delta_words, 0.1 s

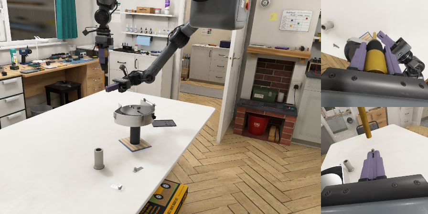R -255 389 1352, -62 13 -77, -78 4 63, 2. L -272 233 1328, 1 100 0, 16 0 99, 36. Base. Camera 652, 2 33 94, 100 -6 0

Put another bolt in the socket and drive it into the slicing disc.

R left 11 down 2 near 11 tipaway 1 tipleft 2 close 2 L up 1 tipaway 0 close 9 B500500500
